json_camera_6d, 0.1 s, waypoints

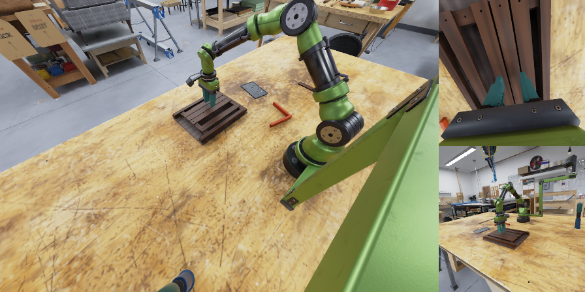R -49 -222 732, -1 57 82, -68 -61 41, 35. Camera 536, 0 -57 -82
{"arm": {"position": [-0.049, -0.222, 0.732], "rotation": [-0.736, 0.550, -0.395, -0.677, -0.609, 0.414], "gripper": 0.035}}

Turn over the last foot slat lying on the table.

{"arm": {"position": [-0.024, -0.228, 0.728], "rotation": [-0.713, 0.575, -0.402, -0.701, -0.586, 0.406], "gripper": 0.042}}
